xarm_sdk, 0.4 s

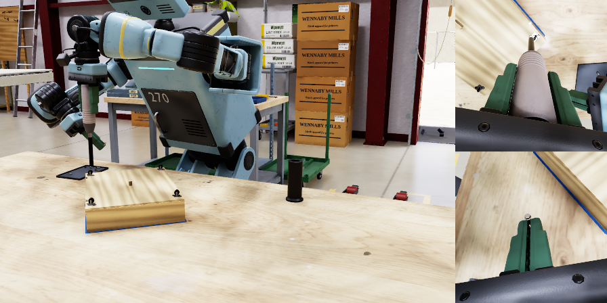R 407 -11 876, -35 61 -72, 87 50 0, 2. L 510 93 1008, 1 -4 -100, -2 -100 4, 34. Base. Camera 1254 1145 1168, -77 -60 -22, -61 79 -1
right.set_servo_cartesian([407.4, -10.9, 875.6, 180.0, -44.4, 120.1])
right.set_gripper_position(12)
left.set_servo_cartesian([510.2, 92.8, 1008.1, 177.8, -0.4, -0.9])
left.set_gripper_position(259)
base.move(0.0, 0.0, 0.0)

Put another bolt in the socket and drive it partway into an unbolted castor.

right.set_servo_cartesian([407.2, -11.0, 875.6, 179.9, -44.3, 120.1])
right.set_gripper_position(0)
left.set_servo_cartesian([509.3, 100.4, 994.6, 175.0, -0.6, -0.8])
left.set_gripper_position(5)
